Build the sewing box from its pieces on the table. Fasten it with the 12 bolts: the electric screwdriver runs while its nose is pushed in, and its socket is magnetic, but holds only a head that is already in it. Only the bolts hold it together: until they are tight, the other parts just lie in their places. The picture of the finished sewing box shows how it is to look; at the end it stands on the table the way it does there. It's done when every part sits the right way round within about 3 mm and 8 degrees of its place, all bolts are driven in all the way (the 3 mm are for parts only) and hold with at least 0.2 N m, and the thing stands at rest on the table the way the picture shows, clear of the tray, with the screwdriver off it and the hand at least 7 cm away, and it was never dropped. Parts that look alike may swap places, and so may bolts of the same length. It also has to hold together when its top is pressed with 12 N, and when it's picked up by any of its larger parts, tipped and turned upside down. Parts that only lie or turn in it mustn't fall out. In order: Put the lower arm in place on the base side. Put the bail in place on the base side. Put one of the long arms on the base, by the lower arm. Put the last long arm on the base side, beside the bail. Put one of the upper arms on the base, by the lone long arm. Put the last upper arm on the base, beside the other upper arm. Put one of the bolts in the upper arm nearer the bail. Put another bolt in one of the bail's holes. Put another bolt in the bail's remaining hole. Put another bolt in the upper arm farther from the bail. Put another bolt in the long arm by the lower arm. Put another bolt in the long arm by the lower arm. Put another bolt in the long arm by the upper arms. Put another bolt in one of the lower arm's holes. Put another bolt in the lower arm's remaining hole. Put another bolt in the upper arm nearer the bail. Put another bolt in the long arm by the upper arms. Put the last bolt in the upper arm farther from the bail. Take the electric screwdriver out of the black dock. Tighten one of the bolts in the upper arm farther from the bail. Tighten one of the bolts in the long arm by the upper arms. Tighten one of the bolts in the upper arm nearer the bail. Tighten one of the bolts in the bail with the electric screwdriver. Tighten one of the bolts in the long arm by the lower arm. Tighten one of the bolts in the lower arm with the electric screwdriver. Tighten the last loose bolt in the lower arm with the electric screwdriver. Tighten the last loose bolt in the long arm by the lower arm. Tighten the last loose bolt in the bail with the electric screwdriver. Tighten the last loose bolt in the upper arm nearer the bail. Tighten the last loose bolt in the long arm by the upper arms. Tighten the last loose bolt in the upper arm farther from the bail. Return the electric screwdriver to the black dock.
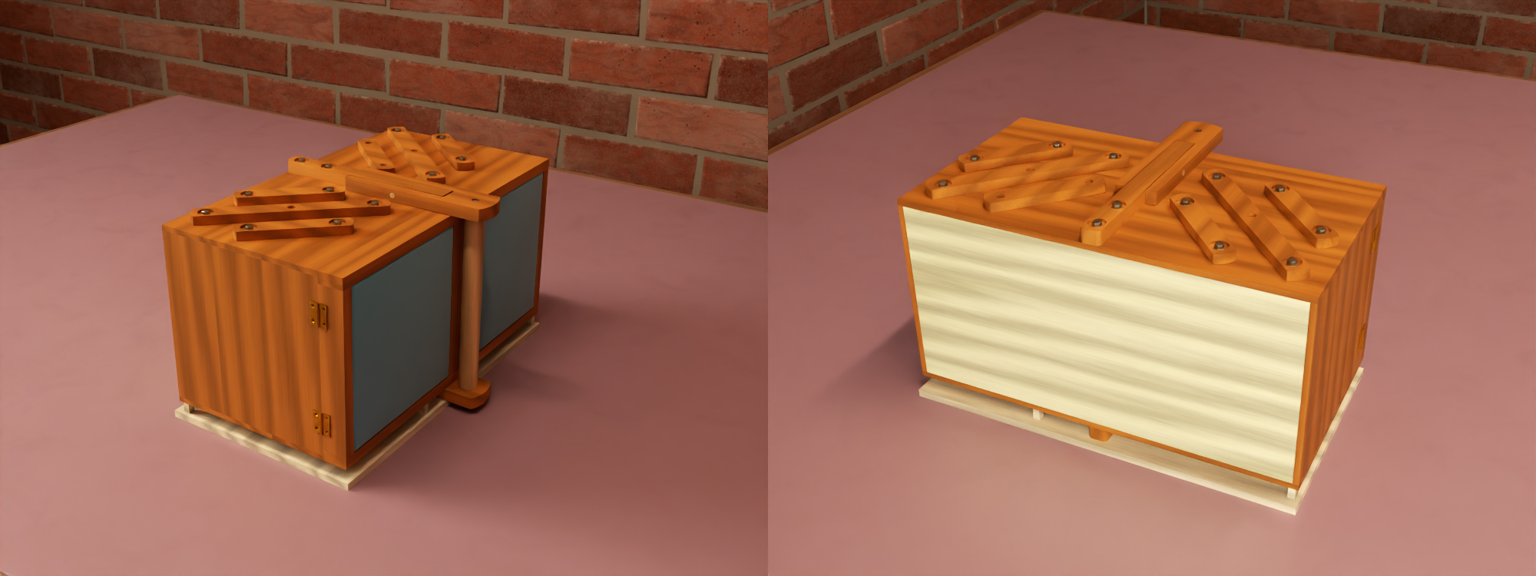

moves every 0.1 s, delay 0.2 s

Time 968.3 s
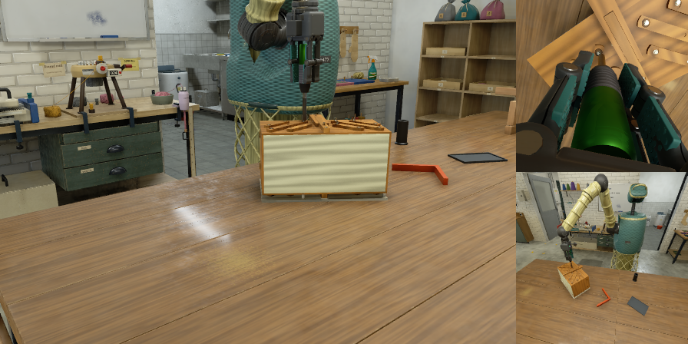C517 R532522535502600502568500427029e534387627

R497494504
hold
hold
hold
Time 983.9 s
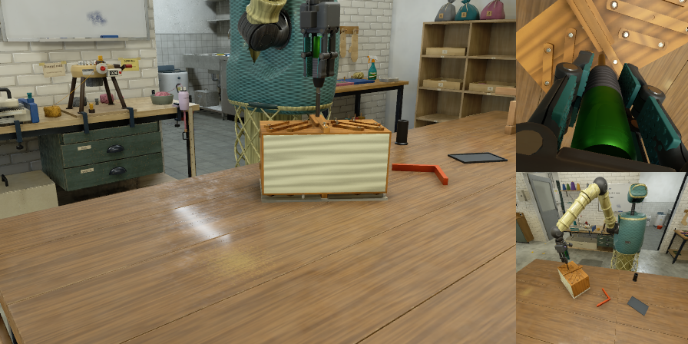C517 R540518522502600504568501427029e539392621

R502498496
hold
hold
hold
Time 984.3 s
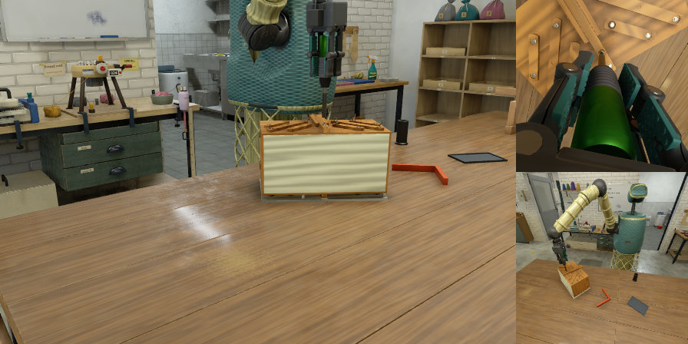C517 R542517518502600503568501427029e540395618

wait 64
R500500501
R501503503
R501506503
R501508502
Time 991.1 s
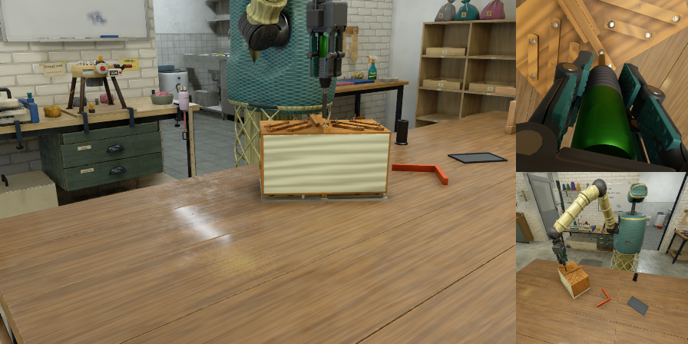C517 R542518518502600503568501427029e540395618

R501508501
R501506501
R501505501
hold
